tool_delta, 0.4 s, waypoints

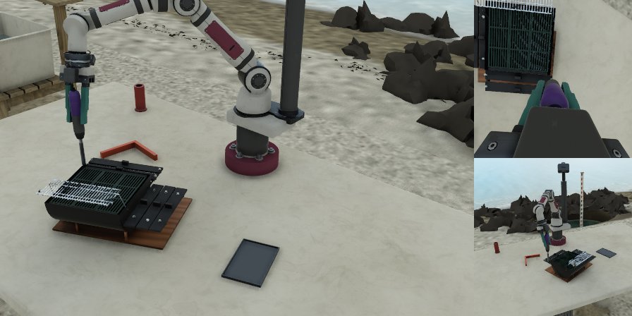R -416 603 1289, -7 96 -26, -97 0 25, 29. Camera 839, 1 49 87, 100 -1 0

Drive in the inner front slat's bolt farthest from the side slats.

R500498501500500500471
